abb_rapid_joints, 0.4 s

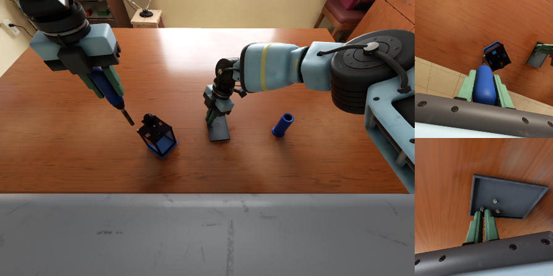R joints 116 5 -125 59 -47 56 96, 561 -8 779, -17 30 -94, -86 -51 0, 6. L joints 134 48 -93 113 105 -95 75, 453 216 1034, -1 0 -100, 17 -99 0, 31. Torso joints 408. Base. Head 0 60. Camera 180 0 1296, 50 0 -87, 0 -100 0
T_ROB_R: MoveAbsJ [115.8,4.9,-125.0,58.7,-47.5,55.7,95.6], vmax, fine, tool0;
T_ROB_R: g_MoveTo 6.2;
T_ROB_L: MoveAbsJ [133.9,48.2,-93.3,112.7,104.5,-94.6,74.5], vmax, fine, tool0;
T_ROB_L: g_MoveTo 31.3;
Set_torso [407.9];
Set_base [0.0,0.0,0.0];
Set_head [0.0,60.0];

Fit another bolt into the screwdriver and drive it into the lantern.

T_ROB_R: MoveAbsJ [115.7,4.9,-125.0,58.5,-47.5,55.9,95.4], vmax, fine, tool0;
T_ROB_R: g_MoveTo 0.2;
T_ROB_L: MoveAbsJ [133.9,48.2,-93.3,112.6,104.6,-94.6,74.5], vmax, fine, tool0;
T_ROB_L: g_MoveTo 0.0;
Set_base [0.0,-0.2,0.0];
Set_head [-0.2,59.9];
